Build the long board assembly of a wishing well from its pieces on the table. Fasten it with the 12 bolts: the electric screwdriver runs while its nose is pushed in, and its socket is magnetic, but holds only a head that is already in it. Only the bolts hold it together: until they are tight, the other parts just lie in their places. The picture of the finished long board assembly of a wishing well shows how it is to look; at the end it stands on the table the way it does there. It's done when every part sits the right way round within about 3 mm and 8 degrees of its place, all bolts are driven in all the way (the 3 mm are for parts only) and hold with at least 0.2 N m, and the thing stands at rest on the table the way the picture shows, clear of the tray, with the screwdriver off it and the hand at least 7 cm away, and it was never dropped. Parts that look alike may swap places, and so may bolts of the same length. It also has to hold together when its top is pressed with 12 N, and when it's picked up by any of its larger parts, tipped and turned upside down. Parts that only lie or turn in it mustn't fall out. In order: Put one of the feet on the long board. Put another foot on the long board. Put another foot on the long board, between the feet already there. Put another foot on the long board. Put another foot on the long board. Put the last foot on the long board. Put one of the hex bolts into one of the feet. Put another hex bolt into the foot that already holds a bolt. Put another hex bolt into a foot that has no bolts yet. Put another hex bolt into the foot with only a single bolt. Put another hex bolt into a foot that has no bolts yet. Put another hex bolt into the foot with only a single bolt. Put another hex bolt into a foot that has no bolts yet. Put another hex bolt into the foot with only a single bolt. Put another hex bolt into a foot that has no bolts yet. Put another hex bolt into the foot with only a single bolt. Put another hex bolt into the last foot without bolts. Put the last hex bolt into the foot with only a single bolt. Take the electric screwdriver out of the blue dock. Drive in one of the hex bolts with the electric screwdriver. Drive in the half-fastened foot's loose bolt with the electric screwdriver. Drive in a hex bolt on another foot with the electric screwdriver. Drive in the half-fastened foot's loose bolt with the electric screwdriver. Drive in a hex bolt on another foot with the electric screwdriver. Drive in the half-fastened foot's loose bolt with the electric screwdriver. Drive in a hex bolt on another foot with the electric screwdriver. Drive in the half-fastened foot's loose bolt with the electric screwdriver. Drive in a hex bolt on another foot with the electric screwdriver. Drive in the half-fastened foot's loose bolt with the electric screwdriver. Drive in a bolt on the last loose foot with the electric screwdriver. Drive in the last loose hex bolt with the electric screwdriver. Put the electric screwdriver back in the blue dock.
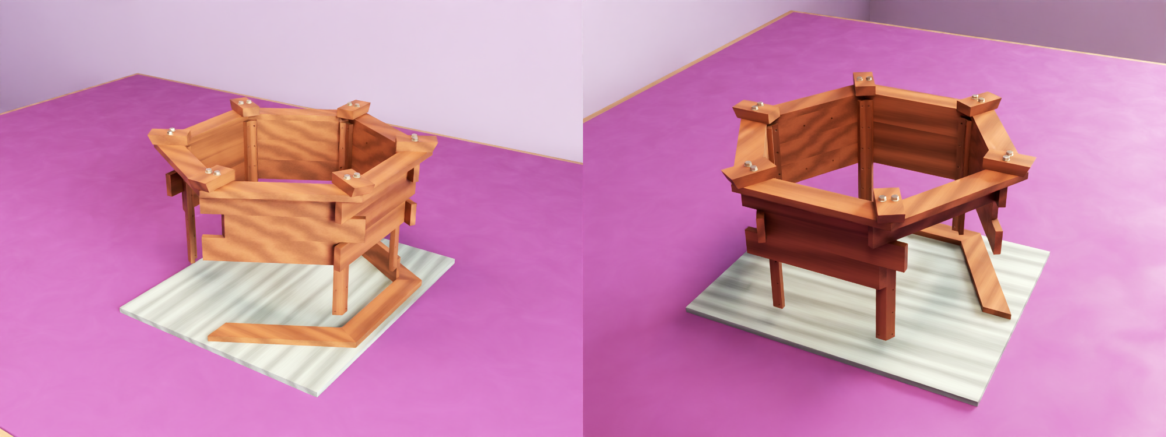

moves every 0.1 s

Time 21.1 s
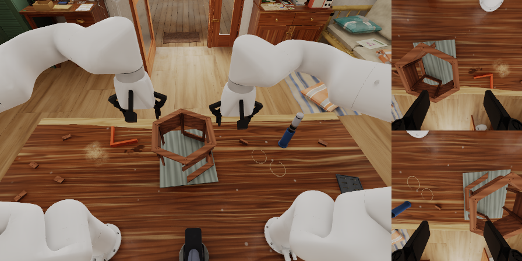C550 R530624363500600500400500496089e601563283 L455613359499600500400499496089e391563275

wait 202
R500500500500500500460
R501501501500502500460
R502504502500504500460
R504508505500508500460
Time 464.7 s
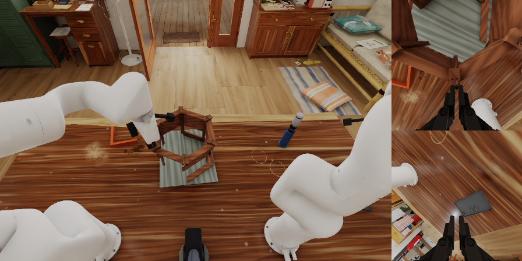C550 R656654348480591464566539564008e593562303 L455646355500600499554499416006e400562266

R522526468514486502500
R520526468514486502500
R518527469514486502500
R517529468514486502500
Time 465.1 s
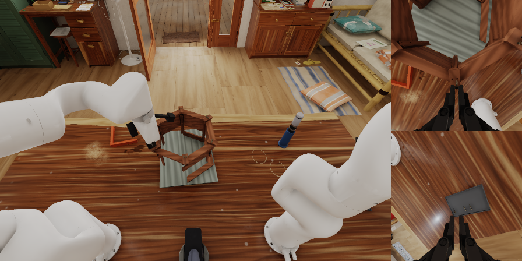C550 R665664335482596478550528582008e593561298 L455645355500600499554499416006e400562266

R515530470515486501500
R514532471514486501500
R514532470514487502500
R511532474513487502500
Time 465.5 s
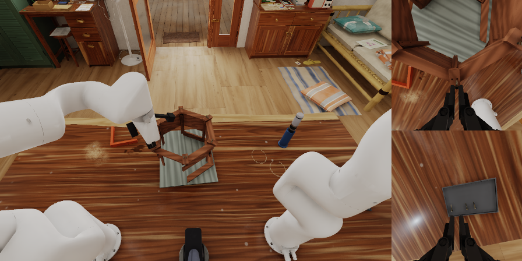C550 R671677323482598494532512594008e596561297 L455645355500600499554499416006e400562266

R510527478511489501500
R506520487508492501500
R504512492505496500500
R502505498
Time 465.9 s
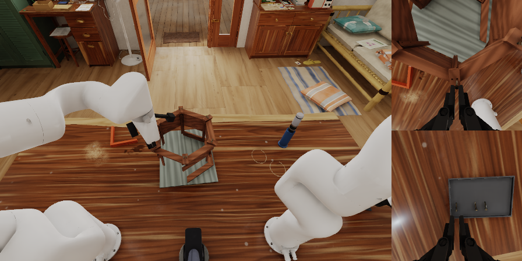C550 R674685316480598504521501598008e602563298 L455645355500600499554499416006e400562266

hold
hold
R500499500500500500500
hold
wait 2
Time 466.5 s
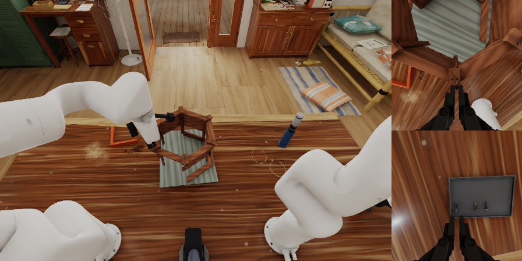C550 R674686316480598504520500598008e602563298 L455645355500600499554499416006e400562266

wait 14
R499501501
R496503501500499500500 L501501500
R491507502 L502502500
R487511502500498500500 L502503500
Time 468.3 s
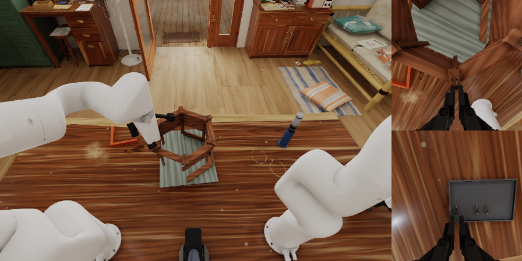C550 R671688316480598504519500598008e602563298 L456646355500600499554499416006e400562267

R485514504500498500500
R485517504500498500500 L500502500
R489516504 L500503500
R495512501 L500503500
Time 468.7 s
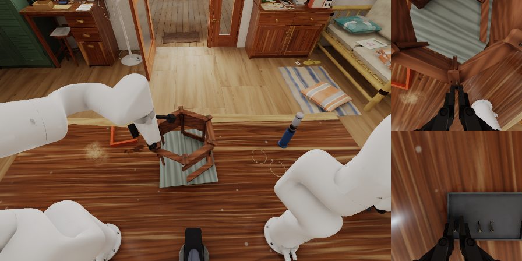C550 R666694318480598503517500599008e602564299 L456647355500600499554499416006e401562267

R501506500 L500502500
R500505500 L500501500
hold
hold
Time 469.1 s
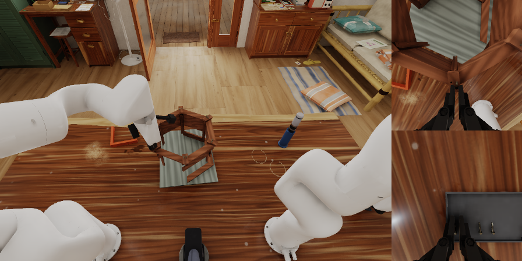C550 R667695318480598503517500599008e603564300 L456647355500600499554499416006e401562267

R499501499500500500495
hold
hold
R500501499500500501494
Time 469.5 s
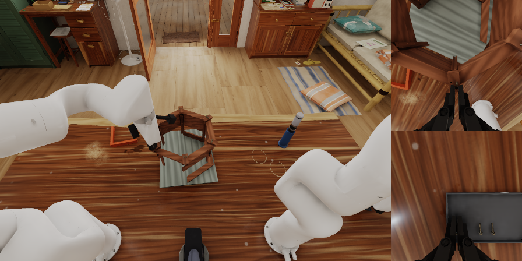C550 R666695318480598503517500599002e603564300 L456647355500600499554499416006e401562267

R500499500
hold
R500501500
hold
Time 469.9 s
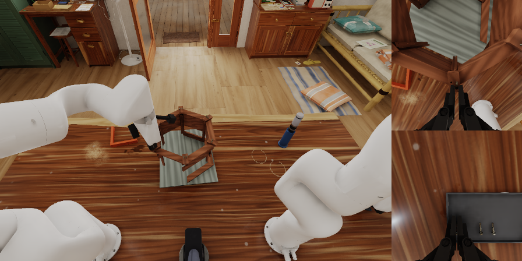C550 R666695318480598503517500599001e604564300 L456647355500600499554499416006e401562267

hold
R500501500
hold
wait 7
R500497500 L500501500
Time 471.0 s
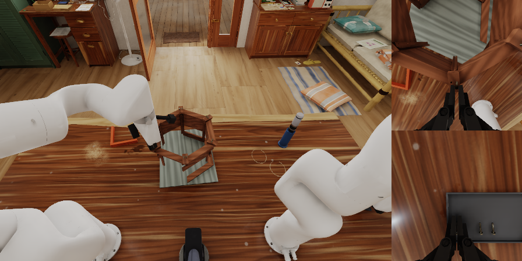C550 R666695318480598503517500599001e604564300 L456647355500600499554499416006e401562267

R499492500 L500502500
R500481500498502499500 L500504500
R499471500494505499500 L500505500
R499462500490510498500 L500504500
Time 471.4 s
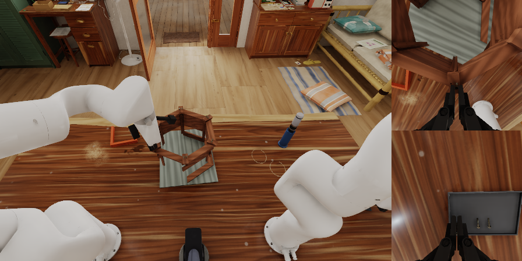C550 R666688318481598501520503598001e599562298 L456649355500600499554499416006e401561267

R495460501488513498500 L500502500
R492458503486514498500 L500501501
R488457506485515498500 L500501500500500500514
R484459509485515498500 L500500500500500500505
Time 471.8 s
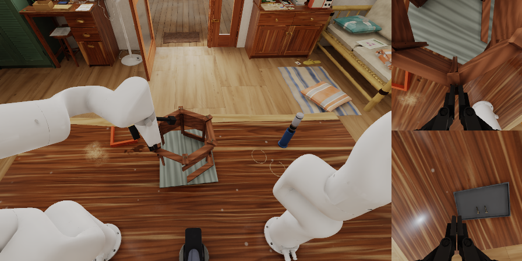C550 R663672319483598487539519590001e588559292 L456649355500600499554499416006e401561268

R479461511485515498500
R476465512485515498500
R474467513486515498500
R472468515485515498500
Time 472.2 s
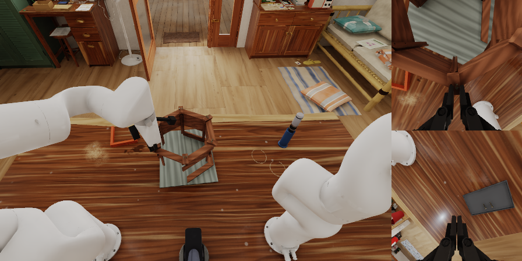C550 R654657323483594471558533575001e581559288 L456649355500600499554499416011e401561268

R470471516485515498500
R468475517485515498500
R467476517485515498500
R466479517486515499500
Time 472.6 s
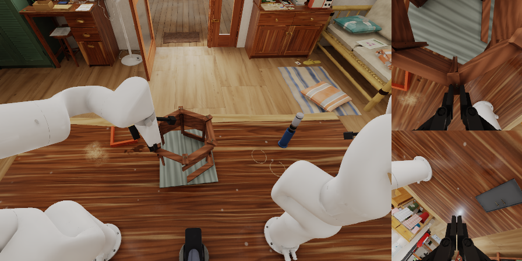C550 R641646329480588457573543553001e579559289 L456649355500600499554499416011e401561268

R465481518486515499500
R463483518485516498500 L500497500
R461484518485515498500 L500492500
R459486518485515498500 L503481500
